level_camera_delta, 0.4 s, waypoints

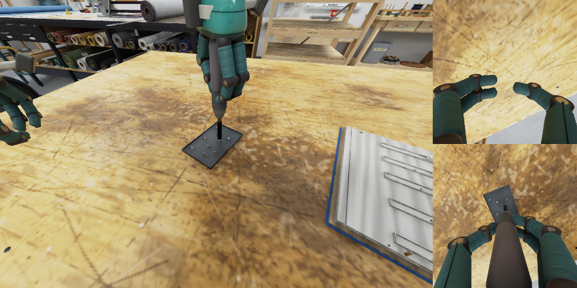R 4 123 269, 2 100 9, 57 6 -82, 21, tips 0 -19 143, 12 20 146, -12 19 146. L -371 187 217, -1 100 -2, 55 -1 -83, 23, tips 0 21 130, 12 -19 130, -12 -19 130. Base. Head 15 45. Camera 276, 0 71 71, 100 0 0

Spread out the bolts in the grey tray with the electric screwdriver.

R500494500500500500486t500523489i500479492m500482492 L500500500500500500499i500500500m500500500 B500500500 E499500
